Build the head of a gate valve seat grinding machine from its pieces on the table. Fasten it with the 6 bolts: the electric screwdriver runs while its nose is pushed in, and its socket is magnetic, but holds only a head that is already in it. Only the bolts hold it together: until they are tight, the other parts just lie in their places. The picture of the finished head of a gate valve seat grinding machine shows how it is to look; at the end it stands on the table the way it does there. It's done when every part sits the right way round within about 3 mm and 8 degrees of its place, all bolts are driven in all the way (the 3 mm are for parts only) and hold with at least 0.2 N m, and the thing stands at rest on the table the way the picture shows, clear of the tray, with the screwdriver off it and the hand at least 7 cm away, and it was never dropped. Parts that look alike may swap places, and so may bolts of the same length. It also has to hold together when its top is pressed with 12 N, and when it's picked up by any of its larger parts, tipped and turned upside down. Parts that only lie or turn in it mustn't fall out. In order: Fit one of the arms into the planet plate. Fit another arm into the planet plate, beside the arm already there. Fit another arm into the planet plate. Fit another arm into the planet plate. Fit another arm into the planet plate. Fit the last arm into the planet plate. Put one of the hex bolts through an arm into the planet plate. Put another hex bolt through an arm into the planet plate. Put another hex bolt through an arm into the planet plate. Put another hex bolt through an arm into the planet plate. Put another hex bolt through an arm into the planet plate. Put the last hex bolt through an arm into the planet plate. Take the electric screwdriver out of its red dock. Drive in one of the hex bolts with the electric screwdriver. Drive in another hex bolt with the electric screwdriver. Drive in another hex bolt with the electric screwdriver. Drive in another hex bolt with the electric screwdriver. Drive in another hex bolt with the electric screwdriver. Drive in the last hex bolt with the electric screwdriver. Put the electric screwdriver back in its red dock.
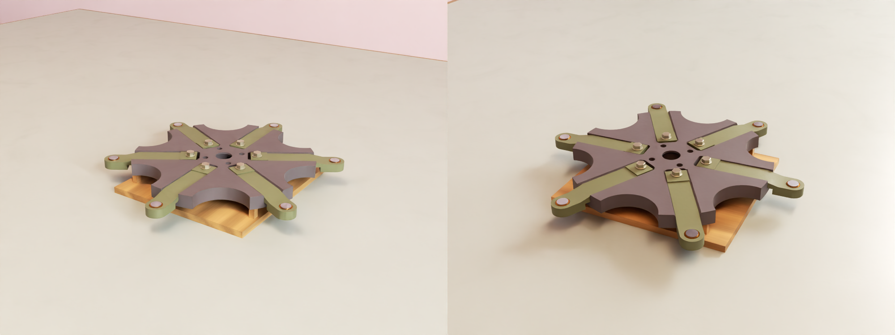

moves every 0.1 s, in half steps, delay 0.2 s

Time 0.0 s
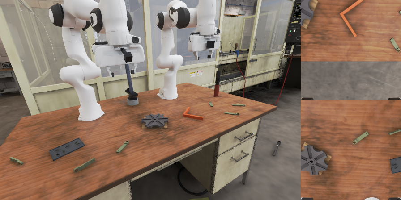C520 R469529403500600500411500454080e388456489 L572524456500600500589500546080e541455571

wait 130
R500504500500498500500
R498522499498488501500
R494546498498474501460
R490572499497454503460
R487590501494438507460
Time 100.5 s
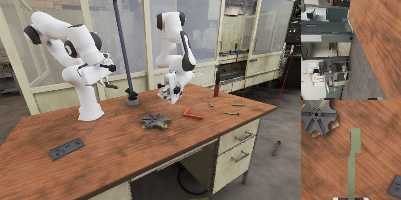C520 R446547432528596507457519412007e341466496 L516570449434525429512597522034e540460551

R599528533504500495500
R596532535504502495500
R592540534502502494500
R589546531500502494500
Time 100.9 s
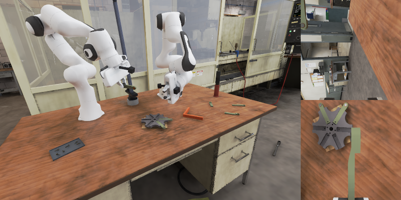C520 R467553440529595509456522413007e358459487 L516570449434525429512597522034e540460551

R585554530502502492500
R579556528
R564550522499502496500
R550540516497502495500
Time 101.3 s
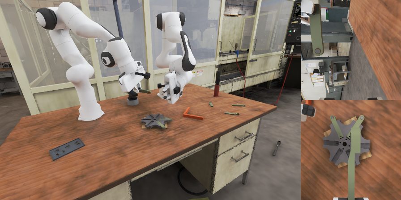C520 R485564447532594511455525414007e382456483 L516570449434525429512597522034e540460551

R535528510
R523518506
R512510503501500498500
R506504500
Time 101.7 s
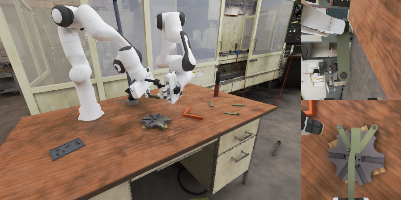C520 R494572450534594510455525414007e395457485 L516570449434525429512597522034e540460551

hold
hold
hold
hold
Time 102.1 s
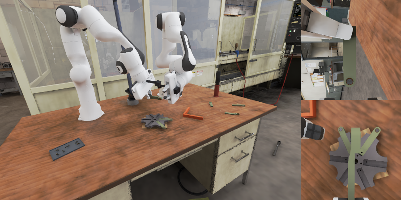C520 R495573450535593510455526414007e396457486 L516570449434524429512597522034e540460551

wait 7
L492502490
L478504475500498500500
L471508469
L473508470
L480508476
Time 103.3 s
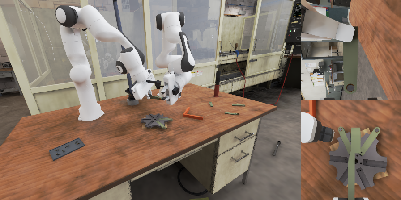C520 R495573450535593510455526414007e396457486 L512571445434524429512597522034e538461547

L484504483
L492502492
hold
hold
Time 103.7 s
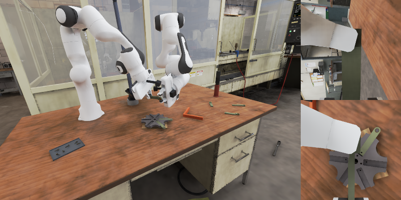C520 R495573450535593510455526414007e396457486 L509572441434524429512597522034e536463544

L499500502500500500466
hold
hold
hold
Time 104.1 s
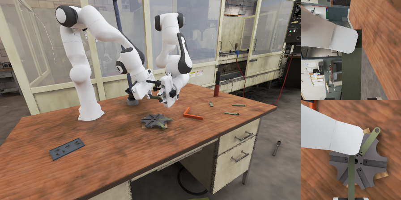C520 R495573450535593510455526414007e396457486 L508572441435524428512597522019e536463544

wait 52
R500500500500500500519
hold
hold
hold
hold
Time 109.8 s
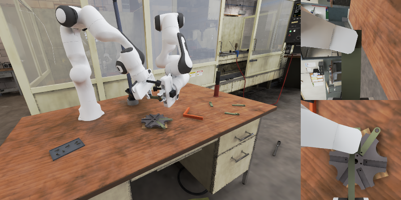C520 R495573450535593510455526414016e396457486 L508572441435525428512597522017e536463544

hold
R496490499 L504510501504498501500
R490472497 L511530505512496503500
R475458487e434494477 L514546518529490506500
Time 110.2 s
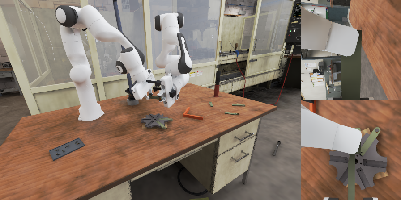C520 R495572450535593510455526414026e395457485 L509573441435525428511597524017e536463543

R453456475499500504500 L513554537551482512500
R436470460500500506500 L507552550565472514500
R425494448497500510500 L506546554567466512500
R420514443497500512500 L506540552565462512500
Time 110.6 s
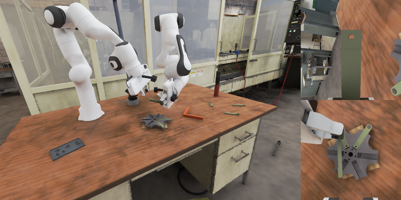C520 R486564445533594509455524414026e380456482 L511584448441544432498583555017e535463543

R421520441499500512500 L506538552564456509500
R423522439499500512500 L505536551562452507500
R421524439496500513500 L503534551559448504500
R421528441496500515500 L505538551555444503500
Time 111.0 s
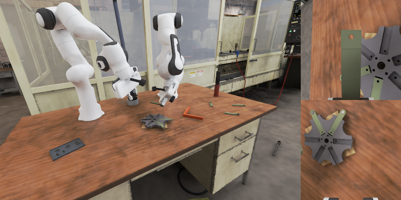C520 R469567432525596508453519414026e373457482 L513592459457570443469548582017e533463545

R420528438496500515500e495502496 L504540553552442500500
R420526438496500515500 L505540551547440496500
R420524438496502513500 L503544551543438493500
R421524441496502513500 L503546542536448491500
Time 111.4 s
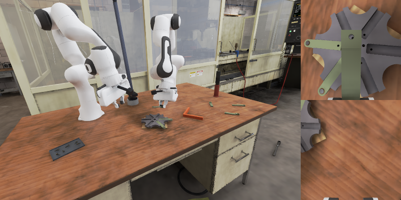C520 R452573419515599505452511413026e372457481 L514601471478589460433516573017e529465540

R418524442494500513500 L502546530525464492500
R420522443494500513500 L502538515514480495500
R420522443497500512500 L500526506507492498500
R431516450497500510500 L500512500
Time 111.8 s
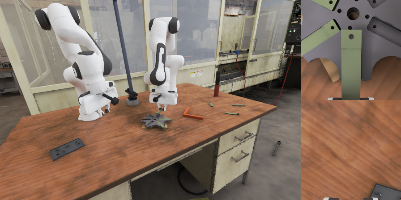C520 R435578407506600502451504413026e375457480 L514610478492596474415507552017e525472531

R449510461
R468506474496502505500 L500500500
R478504483
R486502490499500502500
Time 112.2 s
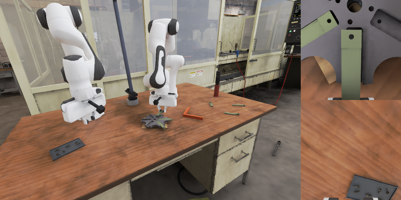C520 R423581398501600500451501413026e378457478 L514612478493596475415507552017e524473530

hold
R501500498
hold
hold
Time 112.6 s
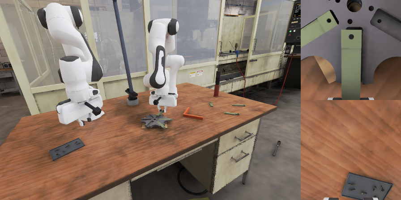C520 R421581397500600500451500413026e379457478 L514612478493596474415507552017e524473530

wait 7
L498502499
L498506499
L498510499500498500500
L498512499
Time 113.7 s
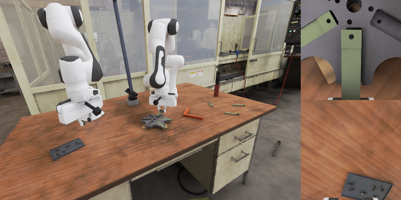C520 R421581397500600500451500413026e379457478 L514612478493596475415507552017e524473530

L498510499
L498506499
L498502501
L498502501
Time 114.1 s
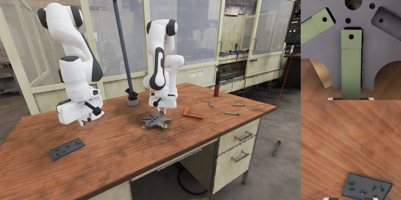C520 R421581397500600500451500413026e379457478 L514614478493596474414507551017e521474529

L498502501
L497502503
L498502501501500502500
L498502501503500505500
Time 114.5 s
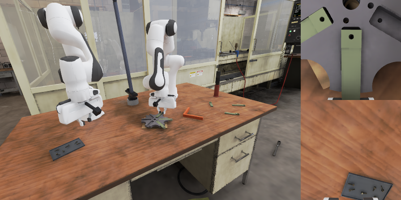C520 R421581397500600500451500413026e379457478 L514615478493596474414507551017e520475529

L498504499503502505500
L498504499503502505500
L498506499504500507500
hold
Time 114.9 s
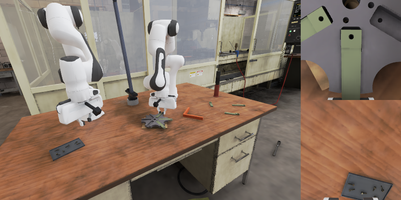C520 R421581397500600500451500413026e379457478 L513616478490597476414504551017e525475527

L498502499501500502500
L500500500500500500500
L500500500
hold
